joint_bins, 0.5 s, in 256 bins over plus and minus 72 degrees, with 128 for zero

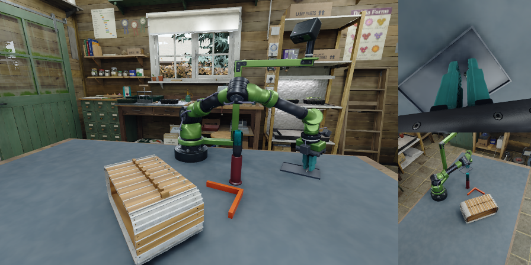R joints -44 64 59 80 -70 68 138, 80 530 24, -13 14 -98, 75 66 0, 13. Camera 864 198 366, -95 -17 -26, -18 98 0

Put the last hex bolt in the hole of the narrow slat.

128 130 129 128 125 127 130 35
